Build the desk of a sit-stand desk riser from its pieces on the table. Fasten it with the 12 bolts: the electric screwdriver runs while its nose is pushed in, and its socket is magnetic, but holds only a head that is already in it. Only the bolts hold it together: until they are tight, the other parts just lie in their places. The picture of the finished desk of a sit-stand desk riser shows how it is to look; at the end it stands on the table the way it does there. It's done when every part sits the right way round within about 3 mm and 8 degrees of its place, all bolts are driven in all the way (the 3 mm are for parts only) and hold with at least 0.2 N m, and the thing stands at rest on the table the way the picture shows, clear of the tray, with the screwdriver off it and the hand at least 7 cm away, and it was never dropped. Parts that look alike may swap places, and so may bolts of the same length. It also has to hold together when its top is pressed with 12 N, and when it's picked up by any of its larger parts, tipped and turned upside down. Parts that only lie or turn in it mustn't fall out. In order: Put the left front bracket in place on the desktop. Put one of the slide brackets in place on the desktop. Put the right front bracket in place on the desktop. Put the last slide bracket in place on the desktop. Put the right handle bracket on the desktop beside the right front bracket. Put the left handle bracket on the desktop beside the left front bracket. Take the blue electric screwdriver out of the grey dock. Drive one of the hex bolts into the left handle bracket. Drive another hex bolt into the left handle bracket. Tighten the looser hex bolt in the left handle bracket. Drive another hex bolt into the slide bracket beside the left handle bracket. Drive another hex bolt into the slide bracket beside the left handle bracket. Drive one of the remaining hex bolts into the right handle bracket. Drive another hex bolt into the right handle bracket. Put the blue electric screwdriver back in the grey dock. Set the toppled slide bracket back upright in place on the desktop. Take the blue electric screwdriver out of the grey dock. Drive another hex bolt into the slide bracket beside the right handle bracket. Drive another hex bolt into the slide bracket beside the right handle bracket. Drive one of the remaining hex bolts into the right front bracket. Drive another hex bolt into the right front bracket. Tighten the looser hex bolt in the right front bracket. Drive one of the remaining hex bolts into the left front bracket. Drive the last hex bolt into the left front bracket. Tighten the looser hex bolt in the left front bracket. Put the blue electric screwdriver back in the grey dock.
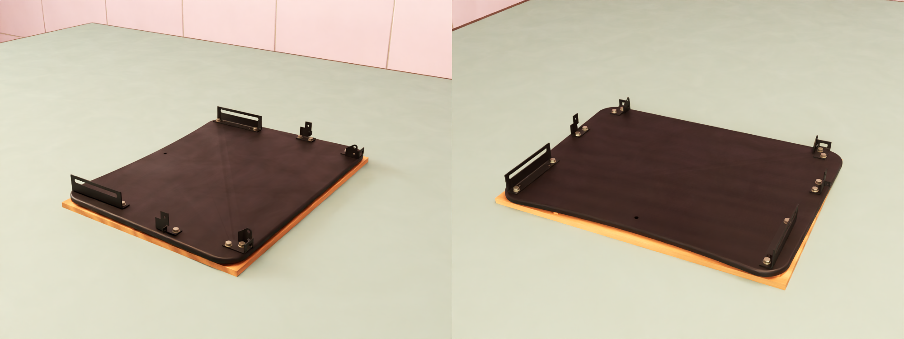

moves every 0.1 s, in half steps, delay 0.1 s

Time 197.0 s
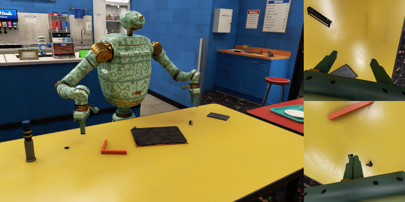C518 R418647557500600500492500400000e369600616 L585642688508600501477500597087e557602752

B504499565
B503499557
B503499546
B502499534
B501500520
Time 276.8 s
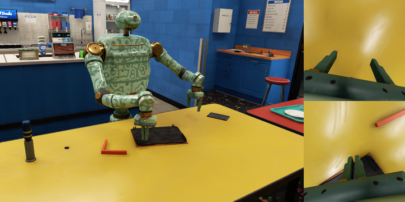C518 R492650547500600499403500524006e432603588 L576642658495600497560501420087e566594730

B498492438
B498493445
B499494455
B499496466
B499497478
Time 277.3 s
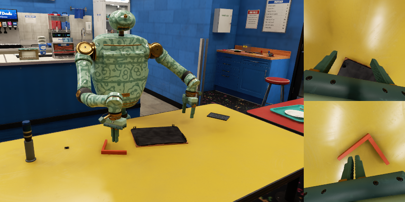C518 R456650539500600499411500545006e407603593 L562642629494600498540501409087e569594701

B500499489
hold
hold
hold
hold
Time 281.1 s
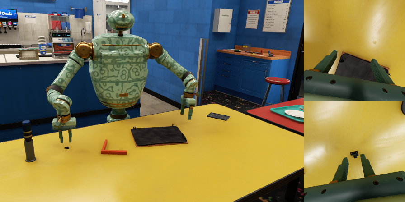C518 R393656546499600506402500481032e359605607 L559642624494600498537501407087e569594696

hold
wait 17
R500502500
R500508500
R501518502
R501528504
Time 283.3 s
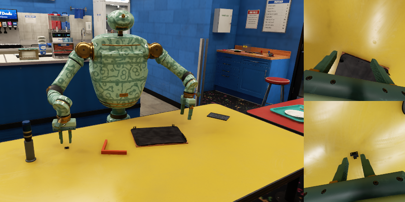C518 R393657545499600506402500481032e360605608 L559642624494600498537500407087e569594696

R499530504
R499524502
R499516502
R501512502
R501510502
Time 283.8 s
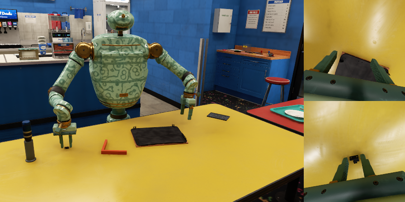C518 R393664546499600506402500481032e361607609 L559642624494600498537500407087e569594696

R500506500
R500502500
hold
R500500500500500500468
hold
hold
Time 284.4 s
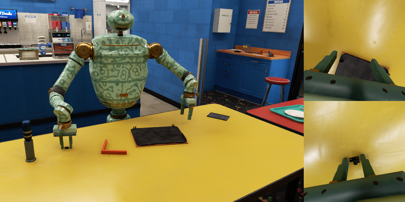C518 R394665546499600506402500481022e362607609 L559642624494600498537500407087e569594696

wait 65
R501496502
R501490502
R500478500
R499464498
R504452501501504498500e492492494 L491498498499504502500
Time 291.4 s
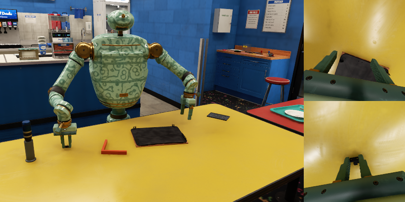C518 R394663546499600506402500481022e361607609 L559642624494600498537500407087e569594696

R515444508503508495500 L480494495496512507500
R535450522506518490500 L460488488490528515500
R561466533510530483500 L437484480483542521500
R580480545515538477500 L420480474478550525500e478526489
R592488550518542474500 L414478471474554528460
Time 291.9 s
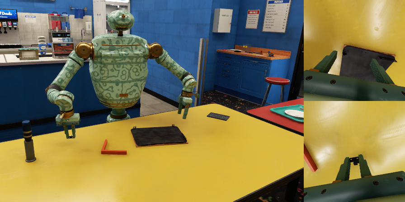C518 R401651550507599509400508495022e359605608 L551640621483598493517496402087e568596695

R595490551522544475500e520520513 L412476472470554527460
R597490553524544475500 L414474473466552526460
R596488551527544476500 L414474473463550524460e456542489
R595484551527542478500 L414476473459548524463
R595482553529540478500e529526521 L412476474456546522500
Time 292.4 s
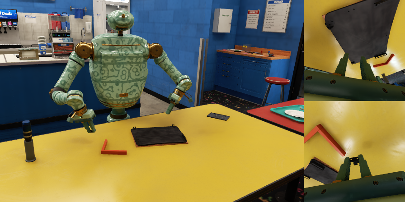C518 R426648564534592520411525539022e364609611 L528634613454587481472466410015e559606692

R595480553531540477500 L412478474454544521500
R597480553534538479500e538530527 L414478471449542520500e429546484
R595482553536534480500 L413480469447540518500
R595480551538534481500e546528531 L417482470448534516500
R593478547539532483500 L423486475454526512500
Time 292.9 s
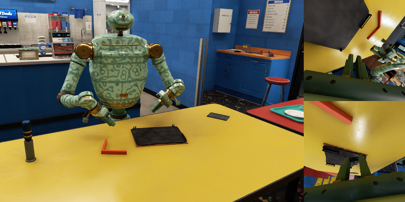C518 R452643579559575529437521574022e373616617 L504629605429564471453426453008e541618687

R590478548539530483500e551524536 L433496481465518509500e429524490
R585478548539526483500 L448508483481510505500
R568482538532520487500 L464514489
R546488523523514492500e531512525 L479512491498500501500
R524494512511508495500 L488506495
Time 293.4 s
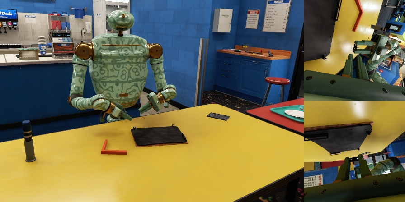C518 R476638592577554535460498592022e385622626 L488629599420550468453414481008e525623684

hold
hold
hold
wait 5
R500498500502500499500
hold
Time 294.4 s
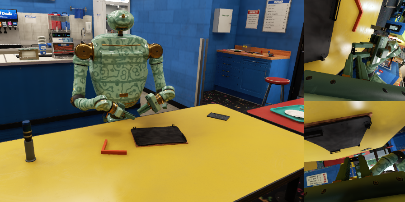C518 R479637594579550534463494593022e388623628 L486630598420550467454413482008e524624684

R500500500500500500500
hold
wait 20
L498500501502498501500
L493504498505496503500
L488508495507496502500
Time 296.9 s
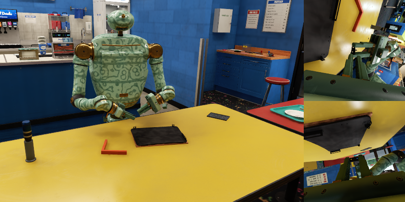C518 R479637594579550535463494593022e388623628 L486630598420550467454413481008e524624684

L483510492509496502500
L481508493509496502500
L484506496e481502497
L489504497
L493504498
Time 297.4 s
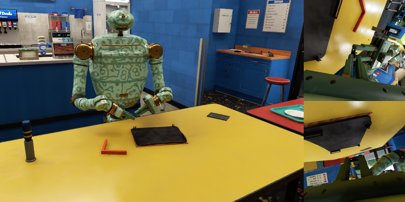C518 R479637594579550535463494593022e388623628 L482632596420550468457414473008e520624682

L496502499
hold
hold
L500500500500498500492
hold
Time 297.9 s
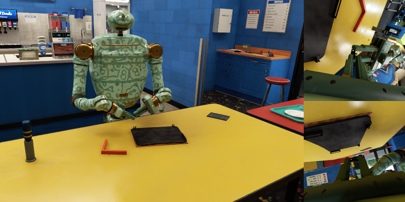C518 R479637594579550535463494593022e388623628 L481633596420550468456414473008e519624682

hold
hold
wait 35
R501500502500500500515
R501500502500500500512
hold
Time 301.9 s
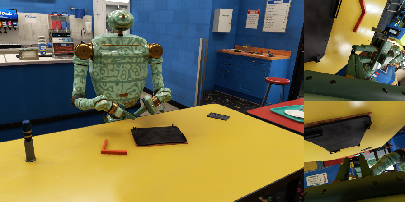C518 R479637594579550535463494593037e388623628 L481633596420550467457414473000e519624682

R498498501
hold
R498498499
R493494496
R481488493
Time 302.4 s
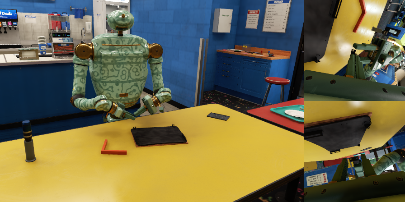C518 R478637594579550535463494593034e388623628 L481633596420550467457414473000e519624682

R470484487498500501500
R456480481495498503500
R439484475490496509500e456486475 L502500501502500501500
R425498466480492518500 L509502502508496500500
R415510461472490526500e443472466 L519504503518488499500
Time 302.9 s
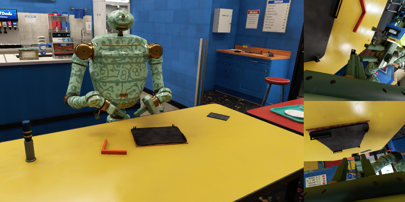C518 R466633588576556533462498592034e379621623 L482633596420551468457414471000e519624682

R406514459467486532500 L535508505535478499500
R405516461466484536500e446464467 L548512510549470497500
R404516459467482538500 L556512510555464498500
R404516458469480537500e453464471 L560512509555460498500
R402516458471480537500 L561512511555458496500
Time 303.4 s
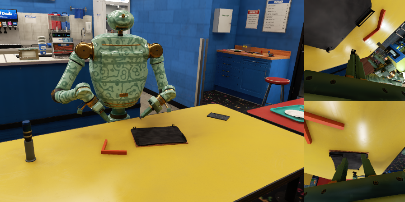C518 R440637576549585519447512584034e364611614 L493636598429564471469435431000e529622682

R402516460471478539500e460466484 L559512511552454494500e547480498
R403518462474478540500 L559512511550452495500
R403520462476478542500e471474491 L558514509550450493500
R405518461478478541500 L558514509548448493500
R414514465481480536500e479484499 L558512509544446492500
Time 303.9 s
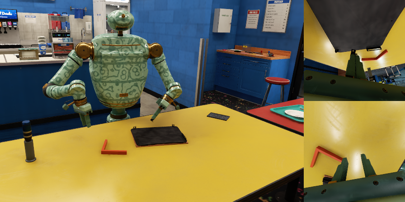C518 R413641565513599502427508568034e353603610 L509639601445581478507478403000e543616682

R437510473486486526500 L559512511541446491500
R460508484493492519500 L559514511541444489500e531478498
R481504493496496509500 L559514511538442488500
L559512511534440489500
L561512511532438487500
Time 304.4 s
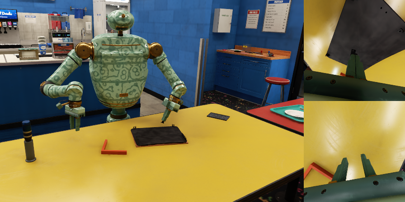C518 R400643559495600493420500560034e350600610 L525642604463592486557511418000e553610681

L561512511529438486500e522482496
L562512508527438484500
L560514507524436483500
L558514509520434482500
L557514512518436483500e510490497
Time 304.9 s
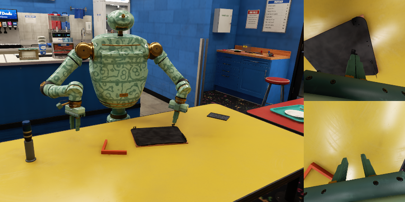C518 R400643559495600493420500560034e350600610 L541646606483598494594515470000e559604680

L557512512516438481500
L550510509512444482500
L537508507507458486500
L524504504504474491500
hold
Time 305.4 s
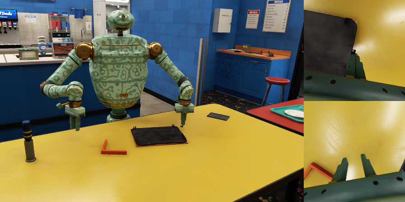C518 R401643559495600493420500560034e350600610 L554649607499600501598501519000e562601680

hold
L500500500500500500500
hold
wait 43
L496502501
L490508501
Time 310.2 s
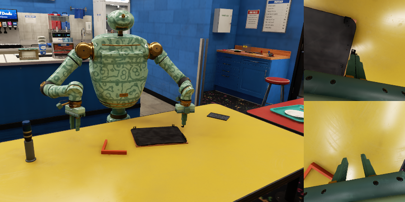C518 R401643559495600493420500560034e350600610 L554650607499600501598500522000e562601680

L482518501
L477526500502500499500
L484524500
L490520501
L494514502
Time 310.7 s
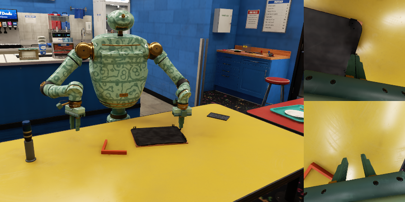C518 R401643559495600493420500560034e350600610 L550655607500600502598500522000e559604679

L498508501
L500506500
hold
L500502500
hold
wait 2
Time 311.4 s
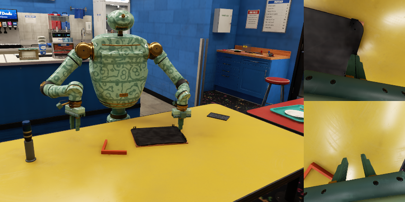C518 R400643559495600493420500560034e350600610 L550657607500600502598500522000e558605679

hold
hold
hold
hold
hold
hold
hold
hold
hold
hold
hold
hold
hold
L500500500
L502500499
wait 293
L500498500500500500514
L500498500500500500509
hold
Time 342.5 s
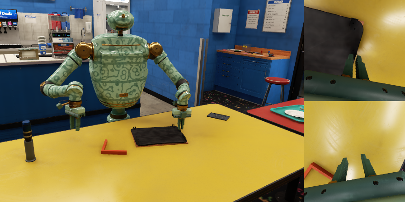C518 R401643559495600493420500560034e350600610 L550657607500600502598500522014e558604679

hold
R494502500500496500500 L498500501
R480504495502490501500 L496500501
R458510491504480501500 L496500499e494506500
R434514485506468500500
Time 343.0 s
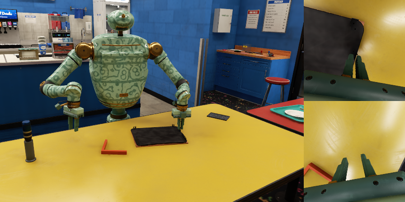C518 R398644558495600494417499556034e349599611 L550657607500600502598500522008e558604679

R414518482506460500497e470490527
R405522478506456500507 L499498502
R401522479506454500500 L501498502
R401518479506454500500e479488516 L502498501
R403516476506454500500 L502498501
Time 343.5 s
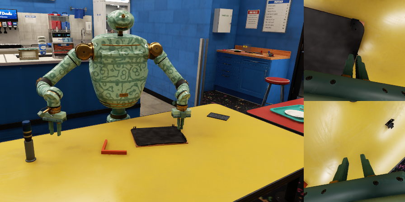C518 R374650552497600499402497519031e341596617 L549657607500600502598500522008e558605679

R403518476506452500500 L502496501
R404518476506454498500 L502488499
R406518475506456498500 L502476499
R424514479504464499500e508498485 L506466498
R451508486502476499500 L511456493498500501500
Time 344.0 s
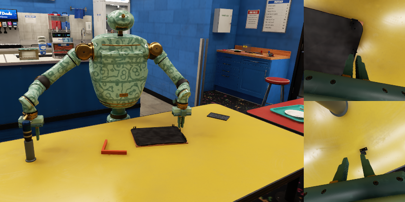C518 R348655545498600504403499477031e338593616 L550653607500600502598500522008e559604679

R473504493502486501500 L524456487494500500500
R491500498501494502500 L545464484487500497500
R500498500 L551476499480500495500
L543486530476498494500e514500577
L524490558476500496500
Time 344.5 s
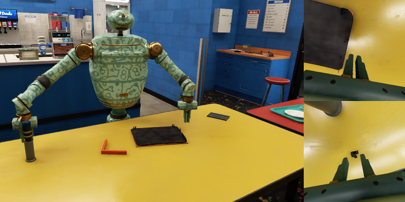C518 R344656544498600505405500468031e340593615 L560644606502599490597500522008e564600681

L499492575481500497500
L486494570487500497500
L484496550491500498500
L491498527496500499500
hold
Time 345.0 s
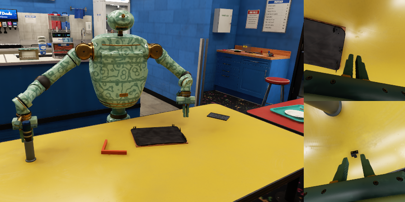C518 R343656544498600505405499468031e340593615 L559642622505597476597500522008e567596706

R500500500
hold
hold
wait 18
R500504500
R500510500
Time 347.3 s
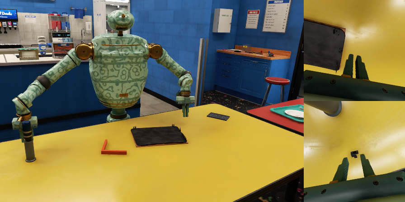C518 R343656544498600505405499468031e340593615 L559642622505597476597501522008e567595708

R500518500
R498526501502500499500
R499528502
R499522502
R499516502
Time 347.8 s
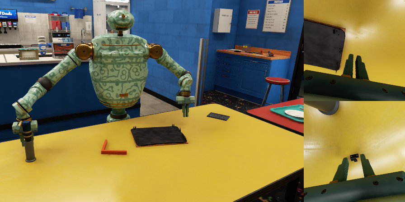C518 R343662544498600506405500468031e342595614 L559642622505597476597500522008e567595708

R498514501
R500512500
R500506500
R500502500
hold
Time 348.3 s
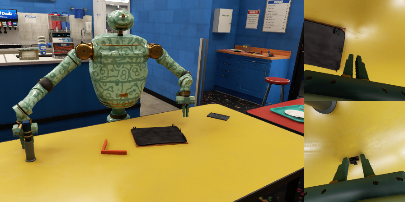C518 R343665544498600506405500468031e343596614 L559642622505597476597500522008e567595708

hold
R498500501501500502468
hold
hold
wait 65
R501496502
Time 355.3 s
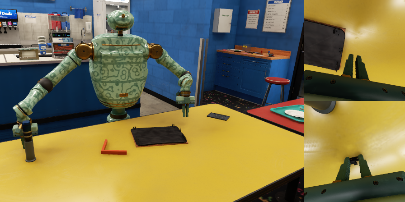C518 R343665544497600506405499468022e344596613 L559642622505597476597501522008e567595708

R502492499
R500480500
R500464500
R507452504499502498500 L494498502500506500500
R519444507501504496500 L487498499500514500500e496506499
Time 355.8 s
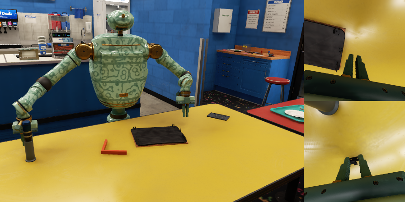C518 R343660544497600506405499469022e342595614 L559642622505597476598500522008e567595708

R542452516504510491500 L476494494499530502500
R564464522507518486500 L464488489497548503500
R584478529508522483500e498502507 L455486485494560502500
R596488532509526481500 L450488484492566502500
R600494533511528480500 L448488485488568503500e495510489
